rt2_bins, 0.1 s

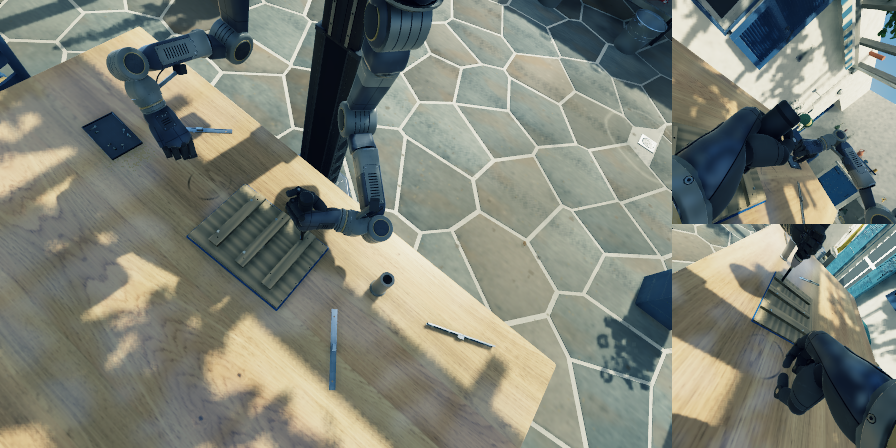R 403 -114 93, 1 0 -100, 11 99 0, 2, tips 17 35 106, 18 59 108, 7 44 74, -10 40 66, -21 39 59. L 339 199 195, -9 -99 6, -99 9 -14, 0, tips 36 -63 103, 20 -36 70, 6 -34 70, -9 -30 66, -21 -29 64. Base. Camera 665 458 907, -42 -15 -89, -63 76 17

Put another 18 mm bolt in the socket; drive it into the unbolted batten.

0 128 128 128 128 128 128 252 128 128 128 128 128 128 128 128 128 128 128 128 128 128 128 128 128 128 128 128 128 255 128 128 128 128 128 128 128 128 128 128 128 128 128 128 128 128 128 128
